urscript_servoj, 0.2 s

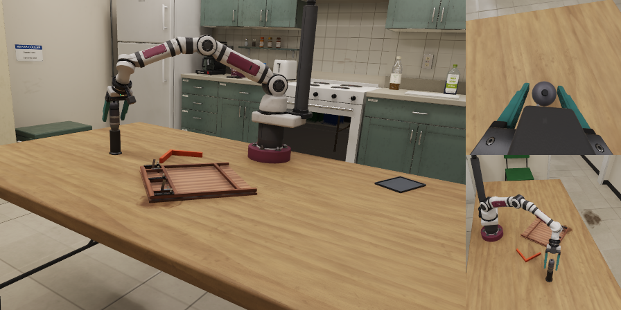R joints 42 59 53 -54 70 64, 360 -487 140, -18 -51 -84, -94 33 0, 59. Camera 1334 661 406, -82 -51 -26, -54 84 5
servoj([0.7352, 1.0274, 0.9213, -0.9470, 1.2254, 1.1171])
rq_move(67)

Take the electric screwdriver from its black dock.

servoj([0.7352, 1.0473, 0.9331, -0.9477, 1.1941, 1.1490])
rq_move(115)
